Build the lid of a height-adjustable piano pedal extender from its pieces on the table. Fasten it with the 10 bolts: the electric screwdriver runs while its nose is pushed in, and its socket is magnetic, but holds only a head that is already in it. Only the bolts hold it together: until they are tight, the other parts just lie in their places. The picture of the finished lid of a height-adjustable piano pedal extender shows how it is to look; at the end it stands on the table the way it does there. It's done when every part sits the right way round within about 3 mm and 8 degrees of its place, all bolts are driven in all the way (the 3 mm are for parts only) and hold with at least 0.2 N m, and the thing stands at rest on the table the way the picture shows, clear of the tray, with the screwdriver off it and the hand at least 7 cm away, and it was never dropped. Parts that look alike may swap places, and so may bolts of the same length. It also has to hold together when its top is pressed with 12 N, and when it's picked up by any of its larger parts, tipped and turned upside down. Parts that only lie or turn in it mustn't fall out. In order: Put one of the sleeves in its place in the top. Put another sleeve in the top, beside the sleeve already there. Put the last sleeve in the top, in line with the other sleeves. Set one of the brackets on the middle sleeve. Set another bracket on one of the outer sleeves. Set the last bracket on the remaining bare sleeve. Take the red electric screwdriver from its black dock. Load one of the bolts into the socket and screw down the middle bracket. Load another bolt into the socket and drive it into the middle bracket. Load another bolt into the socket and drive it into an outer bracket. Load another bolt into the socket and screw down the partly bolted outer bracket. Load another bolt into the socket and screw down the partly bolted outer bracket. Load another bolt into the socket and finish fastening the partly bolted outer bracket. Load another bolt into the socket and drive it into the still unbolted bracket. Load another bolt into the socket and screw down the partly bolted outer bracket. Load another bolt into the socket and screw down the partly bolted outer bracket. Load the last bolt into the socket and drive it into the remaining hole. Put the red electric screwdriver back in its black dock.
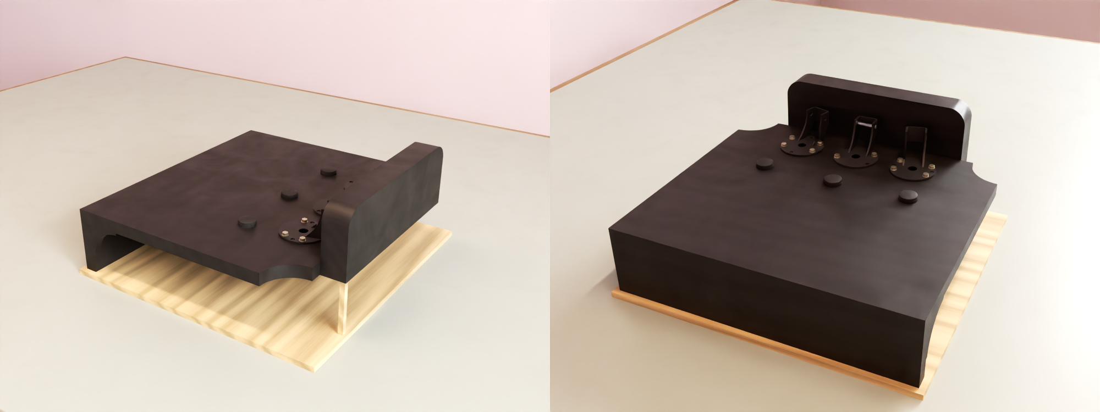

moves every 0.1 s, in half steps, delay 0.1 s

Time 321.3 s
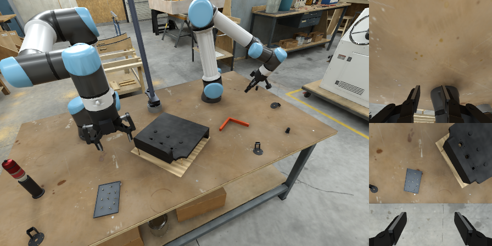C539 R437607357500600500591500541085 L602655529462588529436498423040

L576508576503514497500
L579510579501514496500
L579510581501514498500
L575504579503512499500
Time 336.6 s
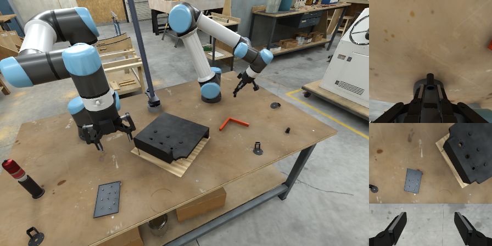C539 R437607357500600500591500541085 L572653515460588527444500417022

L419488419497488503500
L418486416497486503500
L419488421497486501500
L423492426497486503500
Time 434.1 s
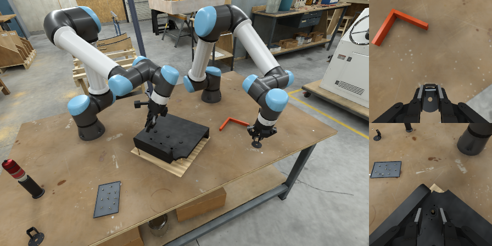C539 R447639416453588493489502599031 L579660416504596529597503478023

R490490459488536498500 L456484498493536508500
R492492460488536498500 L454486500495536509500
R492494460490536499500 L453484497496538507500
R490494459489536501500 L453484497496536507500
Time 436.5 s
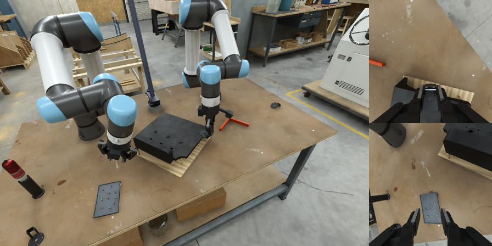C539 R426634364464591519592537493040 L520644412503600496463498407023

R473506462491536503500 L454496498496538501500
R470508465488536504500 L453496497494536500500
R469508467488536504500 L453494497493536502500
R468508464491536503500 L456494498493538502500
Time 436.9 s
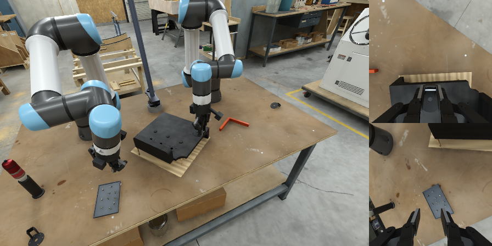C539 R420636356467592521586538465040 L510643411501600492439494421023

R468508464491534503500 L458494499494538500500
R468508464490536505500 L458494501494536500500
R465506465488536504500 L456492500494536500500
R463508465488536504500 L454492498492538499500
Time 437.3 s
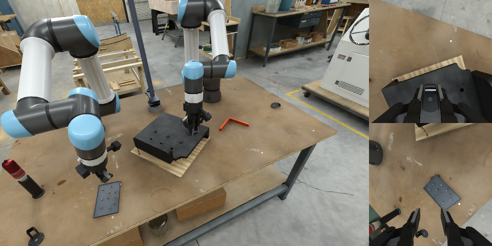C539 R413637348471593523571537441040 L501642411498599487419491442023

R464508467490536505500 L453496495492538499500
R464512467492536506500 L455498496492538498500
R464512467489536507500 L454500498494536498500
R463514467489536507500 L454498498492536499500
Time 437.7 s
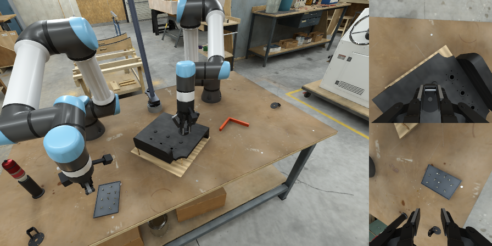C539 R405639341474593524551535421040 L491641411495598483406489468023

R460516468490536505500 L455500496492538499500
R461514472490534505500 L457498496492538498500
R459514472489536507500 L457498496492536498500
R457514471489536507500 L457498496491536497500
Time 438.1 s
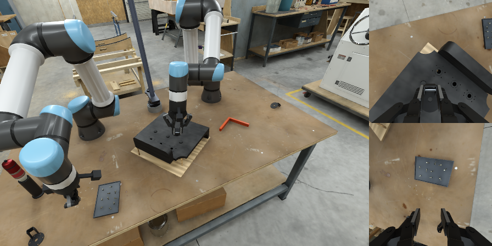C539 R396643334476594524526530408040 L481641410491597479401490496023

R457518471491536508500 L454502498491538497500
R458518474491536508500 L454502498491538497500
R458520476491536508500 L454502498490536499500
R455516477489536507500 L453500497490536499500
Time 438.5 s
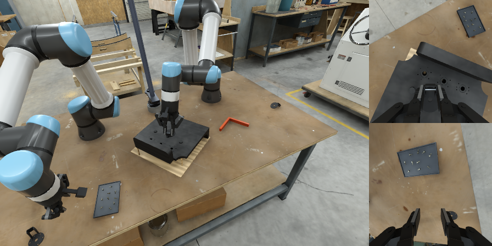C539 R387646328477594524498524403040 L471641409487596476403493525023

R452518478491536508500 L457504496491534497500
R452520478491536508500 L461508498492532498500
R451524476491536508500 L468520496494526498500
R451522476491536508500 L475534492496516499500
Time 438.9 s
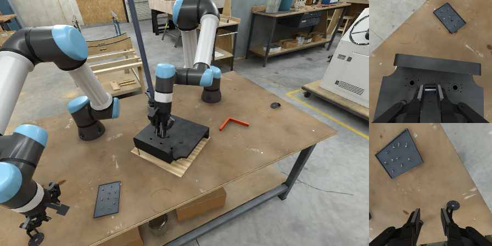C539 R377650323479595524470517406040 L462642409482595474412497548023

R451520476491536508500 L486542491
R451520477491536508500 L492538491
R452520480493534508500 L497524495
R452520480492534510500
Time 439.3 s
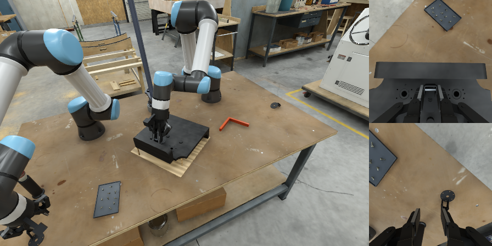C539 R366655318480595524445509417040 L459651407481595474415498552023

R456520481493534508500
R459522484494530506500
R466516489494522506500
R477512493496514505500 L500500500
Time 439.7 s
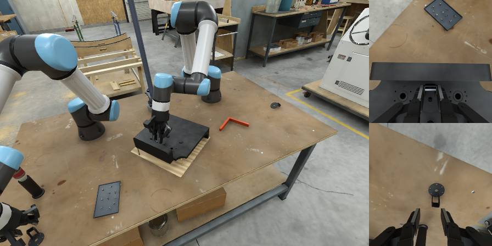C539 R356660314481595525426502433040 L459651407481595473415498552023

R489506494497508503500
hold
hold
R500500500500500500500
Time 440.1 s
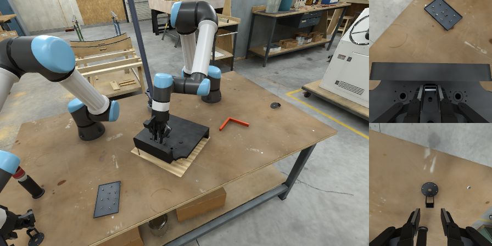C539 R354661314480595524423500436040 L459651407481595473415498552023

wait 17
L498500499
L498504499498502499500
L497506501
L499506502497500501500
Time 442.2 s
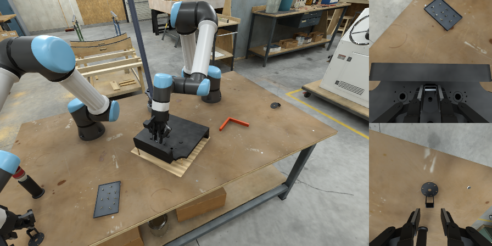C539 R354661313480595524423500437040 L459652407481594473415498553023

L500506500
L500506500
L498506499
L498504499
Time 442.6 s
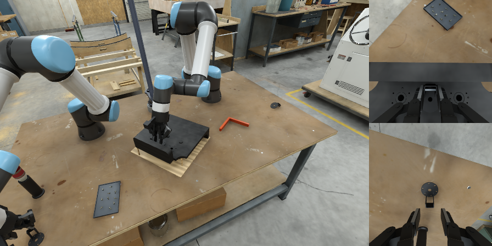C539 R354661314480595524423500437040 L459653407481594472415498553023

L500506500
L502506501
L502506501
L500500500
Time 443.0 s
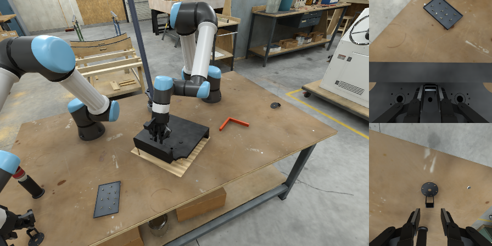C539 R354661314480595524423500437040 L459654407481594472415498553023

hold
hold
hold
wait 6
L500500500500500500514
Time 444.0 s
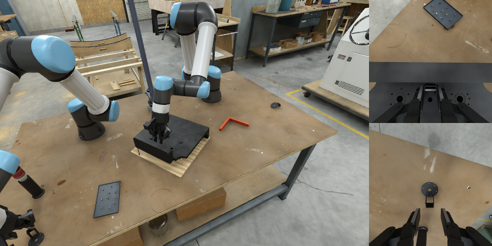C539 R354661313480595524423500437040 L459654407481594472415498553023

L500500500500500500508
hold
hold
hold
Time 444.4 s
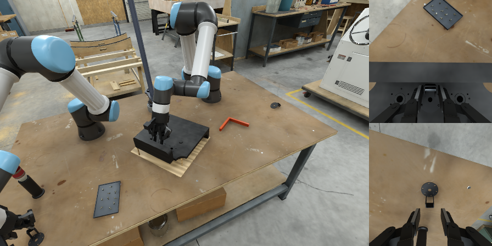C539 R354661313480595524423500437040 L459654407481594472415498553031

hold
L500494500
L500484500
L498472499
L497464501
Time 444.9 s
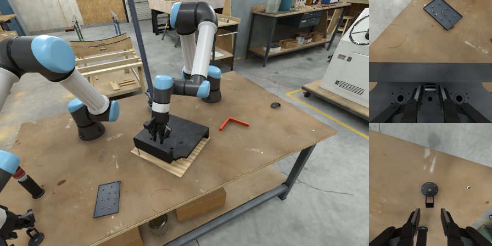C539 R354661314480595524423500437040 L459652407481594472415498553031

L497462503
L499468502
L502478501
hold
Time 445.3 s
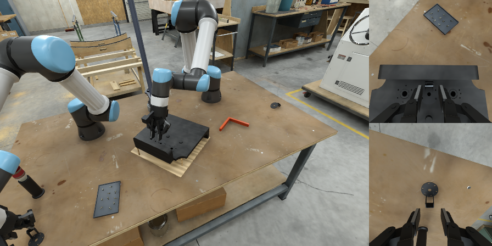C539 R354661313480595524423500437040 L459644407481594472415498553031

L500498500
hold
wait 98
R499506502
R498520508
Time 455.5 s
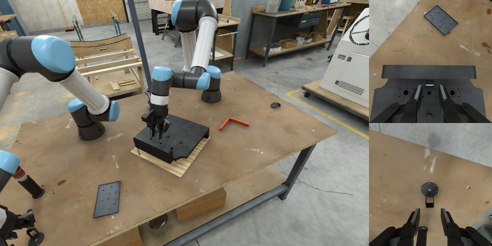C539 R354661314480595524423500437040 L459644407481594472415498553031

R494536511502498501500
R492544512
R492540510
R494530506
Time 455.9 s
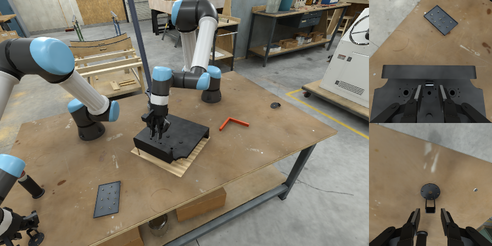C539 R353669316480595525423500436040 L459644407481594472415498553031

R497522503
R496516505
R496512505
hold
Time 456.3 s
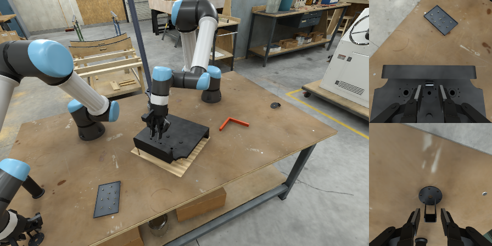C539 R352673317480595525423500436040 L459644407481594472415498553031

hold
R500498500500500500460
hold
hold
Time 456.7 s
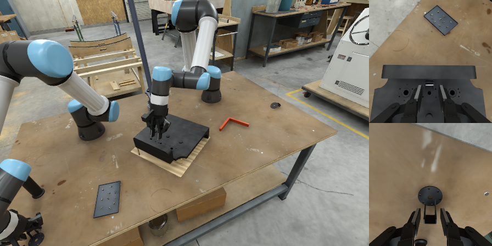C539 R352673317480595525423500436022 L459644407481594472415498553031

hold
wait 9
R500494500
R500482500
R500468500
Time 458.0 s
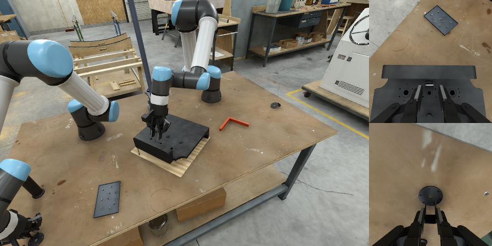C539 R352673317480595525423500436022 L459644407481594472415498553031

R503456499
R503456499
R500466500
R499482502
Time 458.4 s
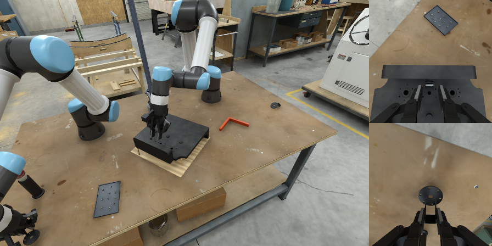C539 R352664317480595524423500436022 L459644407481594472415498553031

R500492500
hold
hold
hold
